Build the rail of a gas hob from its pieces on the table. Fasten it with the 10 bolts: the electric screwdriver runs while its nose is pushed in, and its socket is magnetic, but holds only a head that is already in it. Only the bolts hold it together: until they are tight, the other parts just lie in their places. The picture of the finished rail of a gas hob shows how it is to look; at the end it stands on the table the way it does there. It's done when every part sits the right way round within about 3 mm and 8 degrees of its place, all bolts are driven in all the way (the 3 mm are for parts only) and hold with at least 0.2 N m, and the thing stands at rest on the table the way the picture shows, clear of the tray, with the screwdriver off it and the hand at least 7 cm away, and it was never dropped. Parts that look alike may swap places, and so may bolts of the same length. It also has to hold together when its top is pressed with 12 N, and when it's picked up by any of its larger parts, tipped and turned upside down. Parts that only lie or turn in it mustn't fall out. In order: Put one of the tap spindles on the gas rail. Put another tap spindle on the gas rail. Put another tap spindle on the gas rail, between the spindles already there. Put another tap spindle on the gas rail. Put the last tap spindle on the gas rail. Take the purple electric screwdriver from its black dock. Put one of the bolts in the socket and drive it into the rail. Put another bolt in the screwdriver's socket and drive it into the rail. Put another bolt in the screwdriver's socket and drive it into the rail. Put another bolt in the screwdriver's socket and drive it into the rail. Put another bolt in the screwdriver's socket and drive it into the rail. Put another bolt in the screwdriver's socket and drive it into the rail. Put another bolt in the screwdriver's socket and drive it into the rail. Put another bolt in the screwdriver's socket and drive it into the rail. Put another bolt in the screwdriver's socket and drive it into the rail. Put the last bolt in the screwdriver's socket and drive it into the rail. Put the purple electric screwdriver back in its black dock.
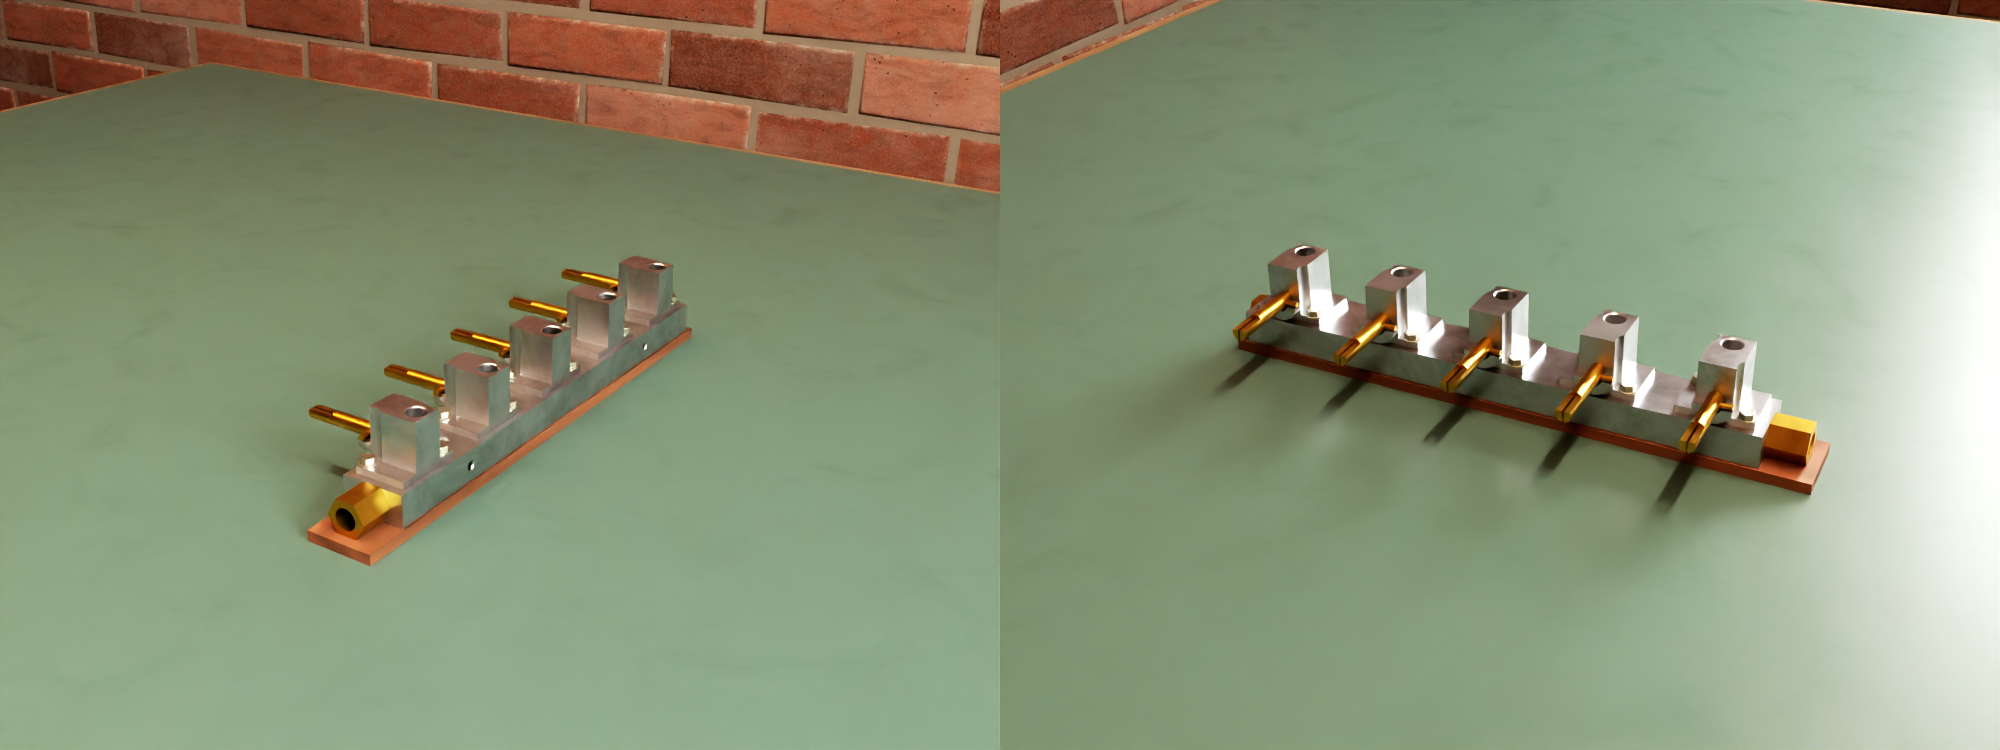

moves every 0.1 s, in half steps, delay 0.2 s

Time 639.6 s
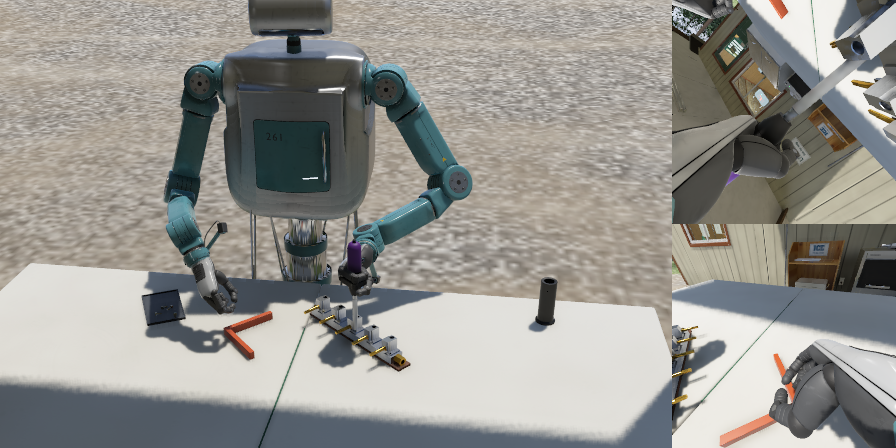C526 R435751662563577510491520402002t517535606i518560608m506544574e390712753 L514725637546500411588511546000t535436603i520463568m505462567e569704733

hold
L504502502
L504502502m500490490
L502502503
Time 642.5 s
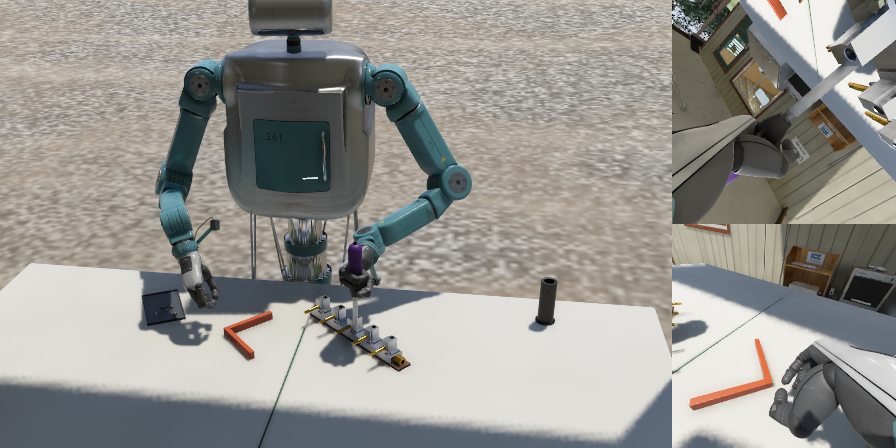C526 R420753670547588505489512401002t517535606i518560608m506544574e382711761 L515726638546500411588512546000t535436603i520463568m506463567e569704733

R435510536496498528500 L500508500
R434510539497498527500
R433510540498498529500
R432512538498496529500 L501508502
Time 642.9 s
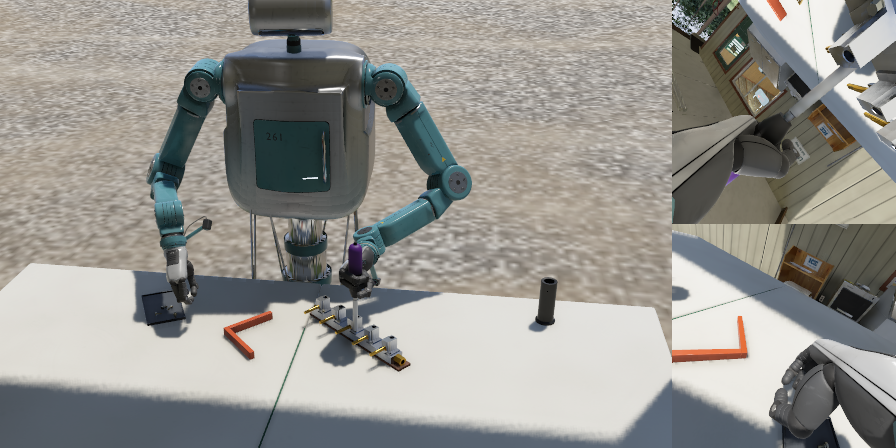C526 R404755678527596502488505401002t517535606i518560608m506544574e375708771 L515726638546500411588512546000t535436603i520463568m506463567e569704733

R433512537498496529500
R444510531498498524500 L500508500
R461506521498500517500
R478504513502500511500 L500508500
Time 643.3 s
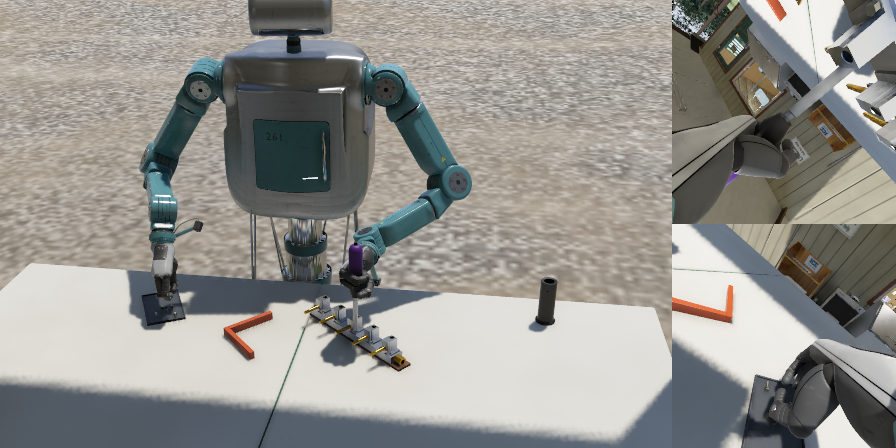C526 R389758686506600501490501401002t517535606i518560608m506544574e370703779 L515726638546500411588512546000t535436603i520463568m506463567e569704733

Li501492489
R498502501 L500508500
R500502500500500500500 L500510500
Lm500491490
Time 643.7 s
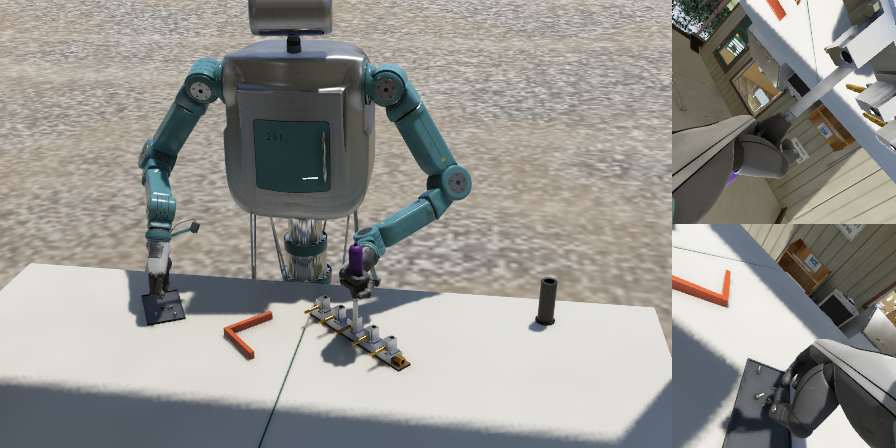C526 R385759688500600501490501401002t517535606i518560608m506544574e368701783 L515727638546500411588512546000t535436603i520463568m506463567e569704733

hold
R501500497
hold
L501508502
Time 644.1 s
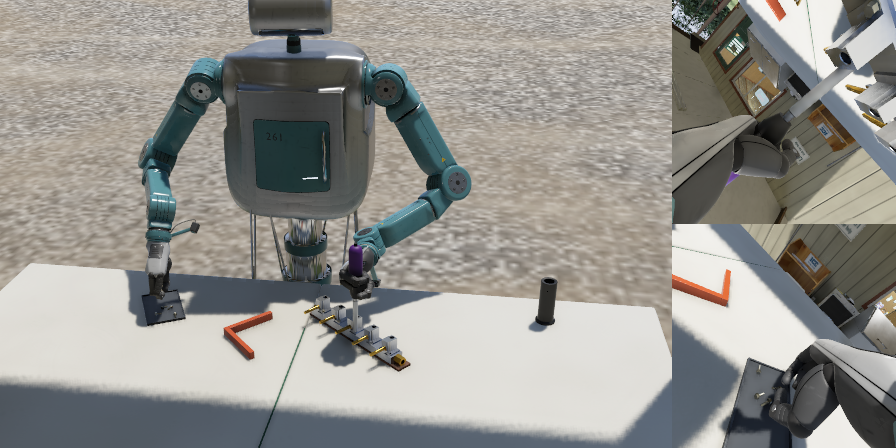C526 R385759689500600501490501401002t517535606i518560608m506544574e368701783 L515727637546500411588512546000t535436603i520463568m505463567e569704733

hold
hold
L500510500
R500500500
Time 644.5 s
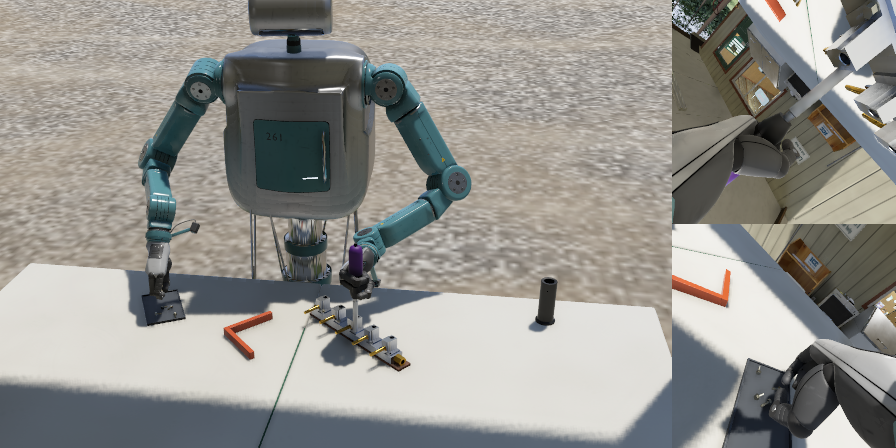C526 R385759688500600501490501401002t517535606i518560608m506544574e368701783 L515727638546500411588512546000t535436603i520463568m505463567e569704733

hold
L501508502
Li502492490
hold
